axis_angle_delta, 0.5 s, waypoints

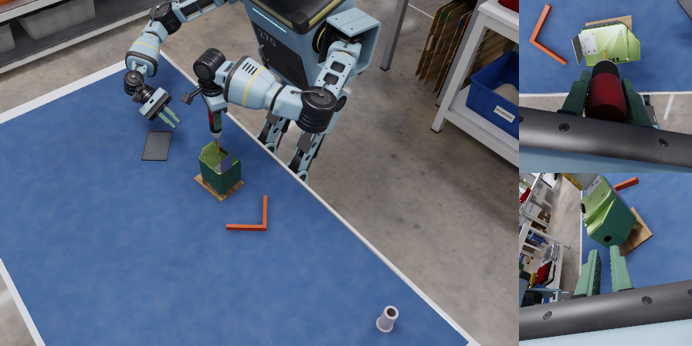R 511 -54 164, -20 91 -35, 86 -1 -52, 14. L 478 154 318, 0 1 -100, -25 -97 -1, 37. Base. Camera 1013 1024 1329, -40 -48 -78, -78 63 1

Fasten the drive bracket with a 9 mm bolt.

right position: 0.8 -0.6 -1.2; rotation: -0.40 0.91 -0.07 21.8
left position: -0.4 2.6 -0.2; rotation: -0.02 -0.03 -1.00 5.1; gripper: 2.7
base: 0.0 0.0 0.0
